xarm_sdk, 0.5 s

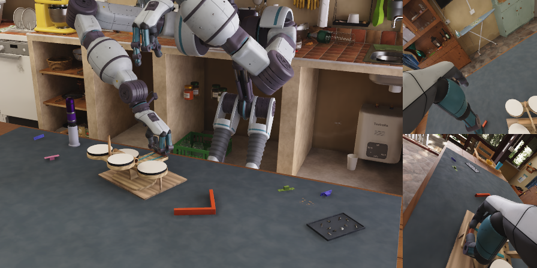R 603 -106 831, 0 0 -100, 40 92 0, 3, tips 24 41 133, 27 75 134, 8 55 83. L 803 -29 1247, 0 0 -100, -100 2 0, 74, tips 21 8 153, 22 -118 155, 9 -54 93. Base. Camera 2038 650 1547, -86 -35 -37, -38 92 0
right.set_servo_cartesian([602.5, -106.3, 831.0, 179.9, -0.1, 156.2])
right.set_gripper_position(25)
right.move_thumb(24.4, 41.0, 132.7)
right.move_index(26.7, 75.2, 134.5)
right.move_middle(8.5, 54.6, 83.0)
left.set_servo_cartesian([802.7, -29.0, 1247.0, 179.9, 0.2, -91.1])
left.set_gripper_position(526)
left.move_thumb(21.4, 8.1, 152.9)
left.move_index(21.9, -117.5, 154.5)
left.move_middle(8.5, -54.4, 93.1)
base.move(0.0, 0.0, 0.0)

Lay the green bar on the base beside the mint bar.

right.set_servo_cartesian([603.4, -106.1, 842.8, 179.9, -0.1, 156.2])
right.set_gripper_position(74)
right.move_thumb(24.4, 37.1, 132.7)
right.move_index(25.7, 79.9, 134.5)
right.move_middle(8.4, 54.5, 90.3)
left.set_servo_cartesian([766.6, 48.1, 1178.9, 179.8, 0.0, -99.4])
left.set_gripper_position(338)
left.move_thumb(21.7, -9.6, 153.6)
left.move_index(23.1, -97.1, 143.8)
left.move_middle(8.4, -54.1, 93.5)
base.move(-0.1, 0.0, 0.0)
